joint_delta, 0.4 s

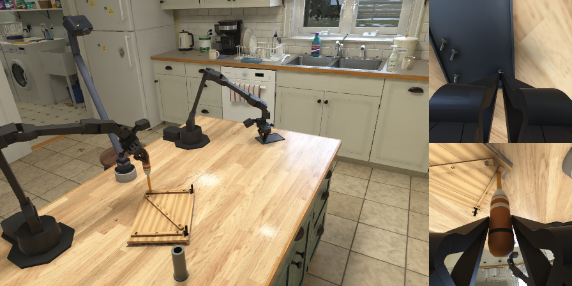R joints 67 -5 107 1 48 -1, 224 -75 194, 18 47 -86, -93 38 1, 31. L joints -23 21 102 0 55 -161, 444 635 15, 1 1 -100, 67 -74 1, 2. Camera 1051 -849 784, -48 76 -44, 86 51 -5

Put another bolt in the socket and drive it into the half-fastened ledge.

R500500494501505493496 L500500500500500500498
